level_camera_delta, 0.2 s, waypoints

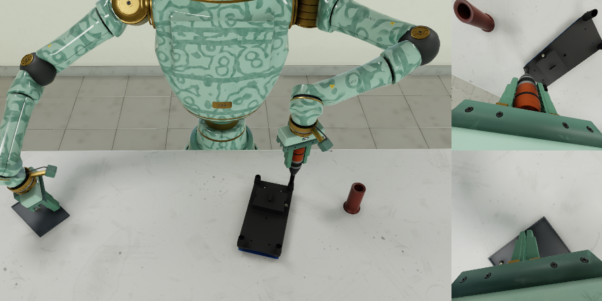R -479 995 732, 31 94 13, 40 0 -92, 3. L 197 859 785, 0 100 0, -94 0 -35, 37. Base. Camera 1772, 1 72 69, 100 -1 0

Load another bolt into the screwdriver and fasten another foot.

R506474500501501500498 L501492501500500500463 B500500500
